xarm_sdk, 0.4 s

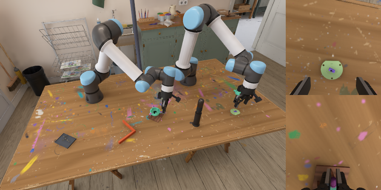R 420 74 71, 20 -17 -97, 83 -50 26, 8. L 533 567 102, 1 -1 -100, 18 -98 1, 76. Camera 1172 -193 853, -77 13 -63, 21 98 -6
right.set_servo_cartesian([419.6, 74.4, 70.9, 165.0, 2.2, 58.2])
right.set_gripper_position(84)
left.set_servo_cartesian([532.6, 567.2, 102.1, 179.2, -0.3, 10.2])
left.set_gripper_position(760)

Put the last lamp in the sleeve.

right.set_servo_cartesian([418.2, 71.8, 68.4, 164.9, 2.1, 58.2])
right.set_gripper_position(57)
left.set_servo_cartesian([532.6, 567.1, 102.1, 179.2, -0.3, 10.2])
